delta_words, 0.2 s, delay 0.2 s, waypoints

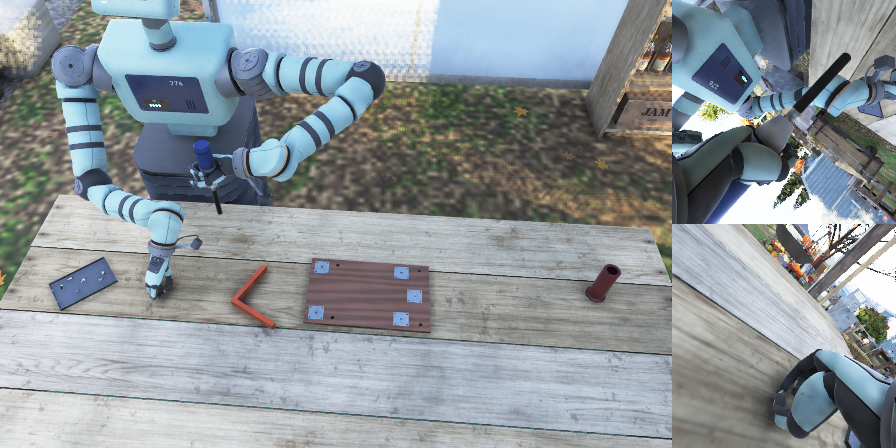R -442 1144 717, 0 100 0, -43 0 -90, 0, tips 14 31 91, 15 48 92, 5 36 62. L -321 803 778, -82 10 -57, 55 -13 -82, 0, tips 31 -55 85, 16 -29 60, 4 -28 60. Base. Camera 1905, 0 77 64, 100 0 0

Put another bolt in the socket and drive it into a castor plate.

R left 1 down 1 tipaway 0t500501500i500497500m500500500 L away 1 tipaway 1t498492494i501492483m500491487 B500499500
